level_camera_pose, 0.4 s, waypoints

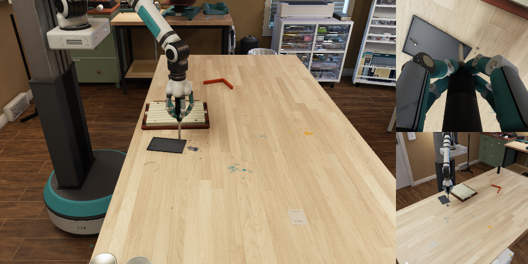R -75 608 1159, 0 100 1, 84 0 -55, 25, tips 0 -22 146, 19 -7 146, 11 16 146, -12 16 146, -21 -7 146. Base. Camera 1505, 0 52 86, 100 0 0
R481652540500600501584500445025t500500500i500500500m500500500r500500500l500500500 B500500500

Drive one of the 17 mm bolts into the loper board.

R481652540500600501585500447010t501527482i470510480m476469469r522466467l534513475
